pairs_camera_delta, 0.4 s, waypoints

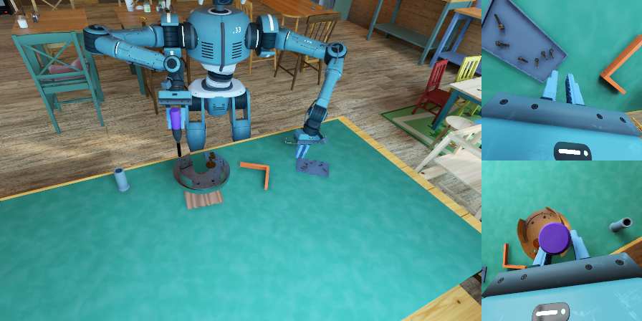R -232 -126 1025, 0 99 11, -99 1 -10, 35. L 264 -26 1278, -24 79 57, -93 -1 -37, 17. Base. Camera 876, 6 -75 -66

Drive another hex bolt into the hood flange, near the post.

R: position x=+0 y=-2 z=-1 rotation rx=-0.1 ry=+0.0 rz=+0.0 grip=-34 | L: position x=+37 y=-1 z=+19 rotation rx=+6.9 ry=-3.4 rz=-15.6
